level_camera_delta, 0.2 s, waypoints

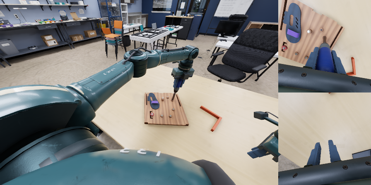R 449 415 105, 0 100 0, 90 0 43, 21. L 252 378 473, 0 100 0, 98 0 17, 32. Base. Head 35 43. Camera 546, 0 68 73, 100 0 0

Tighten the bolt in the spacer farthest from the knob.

R500501501500500500500 L500507500500500500468 B500500500 E499500
